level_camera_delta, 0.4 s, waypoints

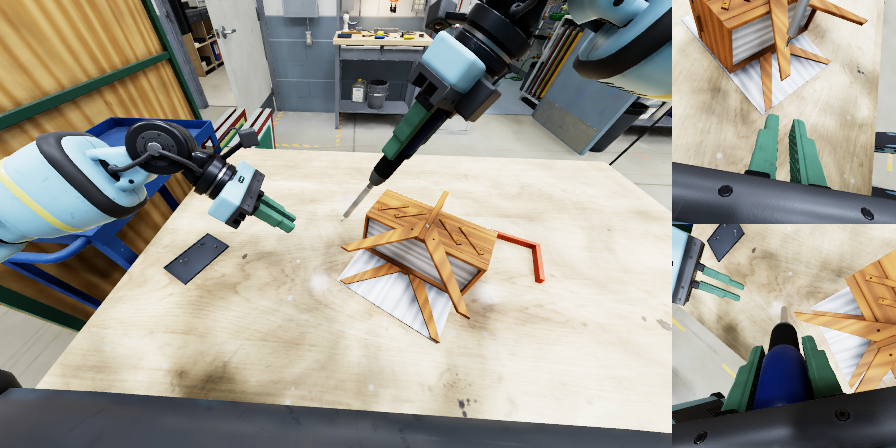R 93 166 295, -47 88 3, 71 36 60, 34. L -90 306 282, 71 70 -4, 5 -11 -99, 12. Base. Head 3 48. Camera 547, 0 74 67, 100 0 0

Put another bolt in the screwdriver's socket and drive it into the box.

R516492564491522469490 L451495508468465512500
